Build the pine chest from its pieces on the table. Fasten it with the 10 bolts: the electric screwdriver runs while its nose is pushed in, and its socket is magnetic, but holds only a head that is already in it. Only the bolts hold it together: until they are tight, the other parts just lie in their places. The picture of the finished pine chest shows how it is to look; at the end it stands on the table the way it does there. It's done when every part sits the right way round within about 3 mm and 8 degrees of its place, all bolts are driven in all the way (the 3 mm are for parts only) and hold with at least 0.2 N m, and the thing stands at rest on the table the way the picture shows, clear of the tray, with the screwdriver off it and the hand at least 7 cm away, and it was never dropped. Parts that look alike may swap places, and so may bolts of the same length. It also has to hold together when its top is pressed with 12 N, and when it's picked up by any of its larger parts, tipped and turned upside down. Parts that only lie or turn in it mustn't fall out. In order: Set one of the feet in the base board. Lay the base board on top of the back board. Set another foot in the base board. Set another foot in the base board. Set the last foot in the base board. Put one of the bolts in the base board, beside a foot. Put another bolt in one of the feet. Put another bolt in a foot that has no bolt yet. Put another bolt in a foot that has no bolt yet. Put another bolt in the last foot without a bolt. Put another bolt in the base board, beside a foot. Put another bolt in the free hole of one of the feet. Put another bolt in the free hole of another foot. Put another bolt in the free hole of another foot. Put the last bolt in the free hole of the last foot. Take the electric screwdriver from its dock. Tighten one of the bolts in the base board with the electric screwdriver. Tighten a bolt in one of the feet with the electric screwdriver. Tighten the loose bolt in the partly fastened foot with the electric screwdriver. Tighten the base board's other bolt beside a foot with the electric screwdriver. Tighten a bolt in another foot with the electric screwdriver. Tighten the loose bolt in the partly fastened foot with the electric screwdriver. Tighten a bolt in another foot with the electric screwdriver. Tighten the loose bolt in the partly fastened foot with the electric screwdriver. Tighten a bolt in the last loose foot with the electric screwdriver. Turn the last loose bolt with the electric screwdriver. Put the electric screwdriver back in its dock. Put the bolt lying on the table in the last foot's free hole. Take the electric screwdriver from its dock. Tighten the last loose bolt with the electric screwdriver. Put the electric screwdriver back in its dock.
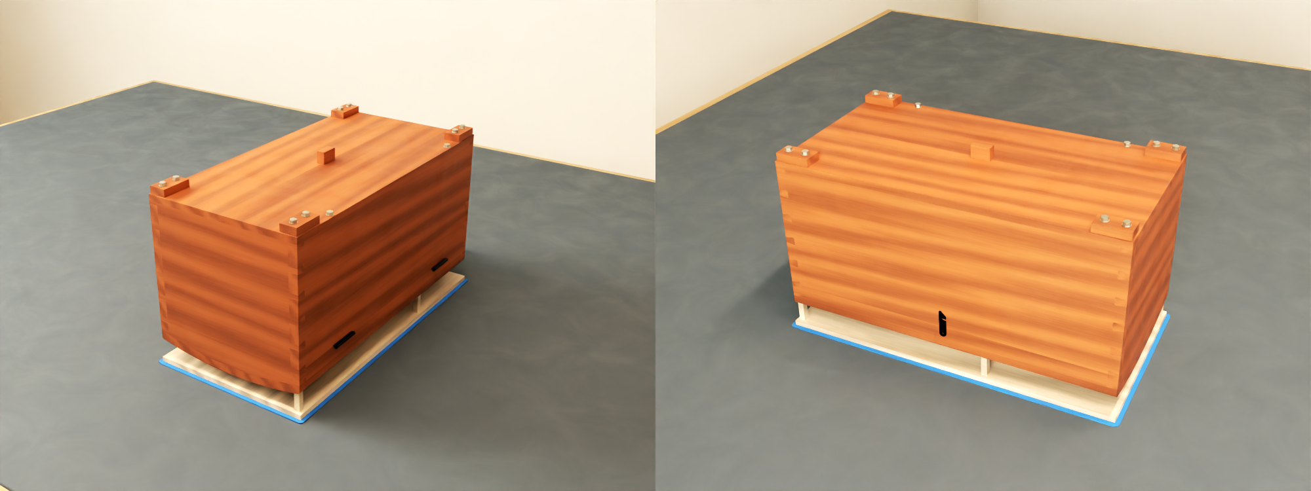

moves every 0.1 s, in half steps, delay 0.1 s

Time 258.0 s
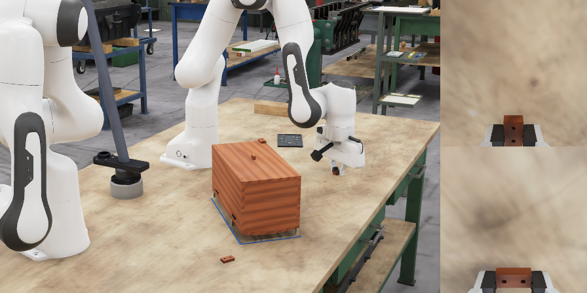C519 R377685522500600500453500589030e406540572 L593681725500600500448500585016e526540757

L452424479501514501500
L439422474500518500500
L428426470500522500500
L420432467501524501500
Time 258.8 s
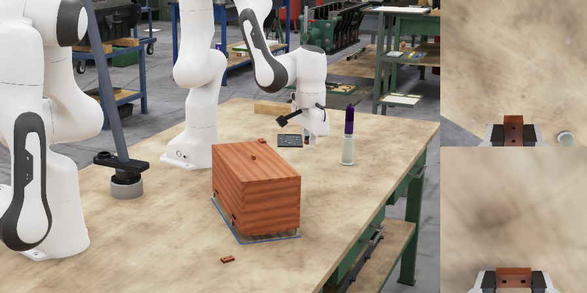C519 R377685522500600500453500589030e407540572 L564652713500600500477500597016e489526768

L403456460501536501500
L402460459501538501500
L400464457500540503500
L398468457500542503500
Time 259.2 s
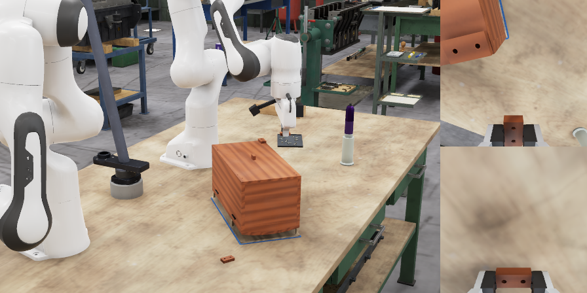C519 R377685522500600500453500589030e407540572 L543643705501600500503500600016e473527776

L398474457500548503500
L399478456500552503500
L402484456500560503500
L403490458499566501500
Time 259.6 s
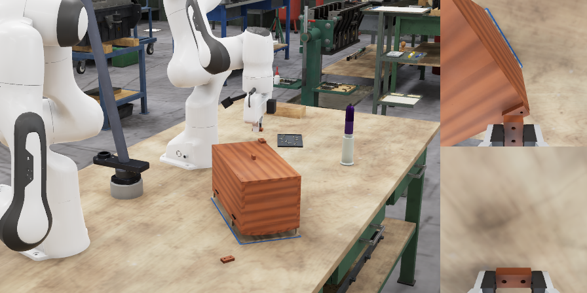C519 R377685522500600500453500589030e407540572 L522638696500600500538500593016e467528784

L412498461499570501500
L421504466500574500500
L437514471501572501500
L450520477501566501500
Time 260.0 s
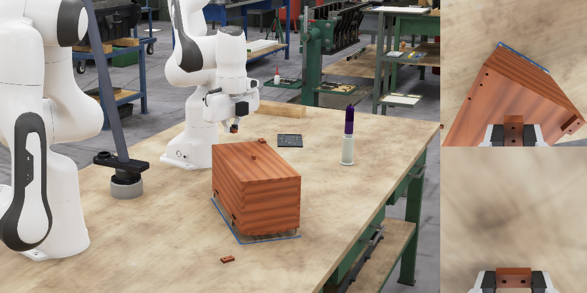C519 R377685522500600500453500589030e407540572 L505638689501600500579499561016e470528785

L467522487500552503500
L479522492499538501500
L490520495499524501500
L495516497500514500500
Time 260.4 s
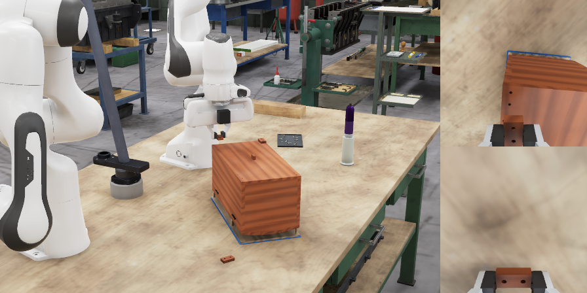C519 R377685522500600500453500589030e407540572 L498642686500600501595500530016e473527781

L499508499
L500506500
hold
hold
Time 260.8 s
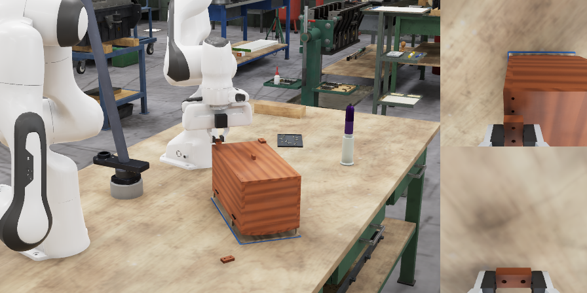C519 R377685522500600500453500589030e407540572 L498644686500600501597500526016e474527780

hold
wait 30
L498502504
L497506508500502500500
L497508511
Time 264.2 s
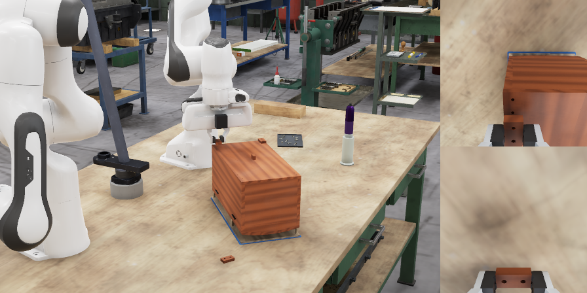C519 R377685522500600500453500589030e407540572 L498644686500600500597500526016e474527781

L497510511
L497510511
L497510508
L498508504
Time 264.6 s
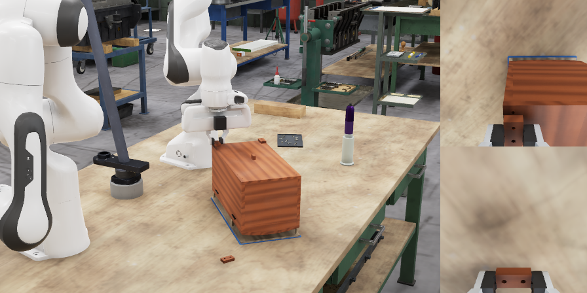C519 R377685522500600500453500589030e407540572 L497647689500600501597500525016e473527781

L500508503
hold
L500502500500502500500
L500502500
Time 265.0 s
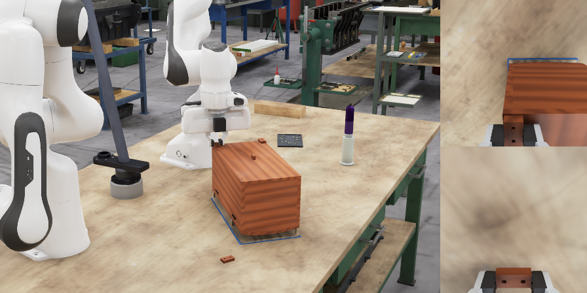C519 R377685522500600500453500589030e407540572 L497648689500600500597500525016e474527781

hold
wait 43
R500498500501500499500 L500502500500500500515
R504496502503496495500 L500502500500500500511
R510492505505492490500
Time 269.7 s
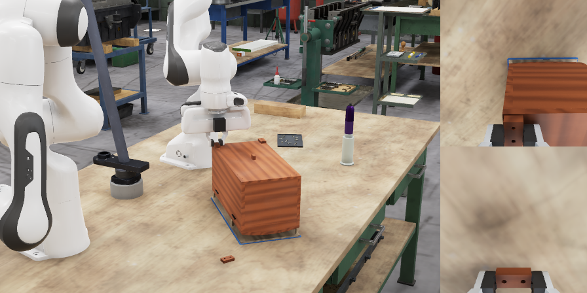C519 R377685522501600501453500588030e406539572 L497648689500600500597500524016e474527781

R521486511508490485500
R534478518512486481500
R550470526517482474500
R562464533520480471500
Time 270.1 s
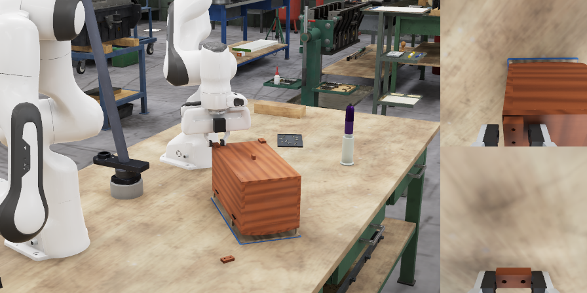C519 R382682525512599508445500584030e403535579 L497648689500600500597500524027e474527780

R577456541522480470500 L500496500
R588454548524480470500 L501492499500498503500
R591454551524482473500 L501486499497498508500
R590456553523484477500 L503480495496498517516
